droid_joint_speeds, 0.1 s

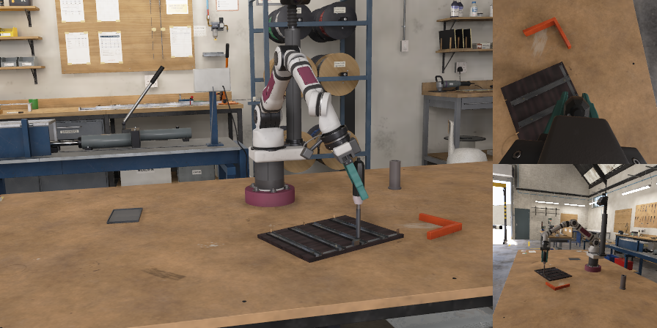R joints -2 47 74 10 68 -112, 512 118 137, 7 41 -91, 99 -17 0, 27. Camera 1698 -378 447, -97 17 -18, 18 98 -3

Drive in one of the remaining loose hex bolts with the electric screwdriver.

[0.01, 0.01, 0.00, 0.01, -0.01, -0.01, 0.99]
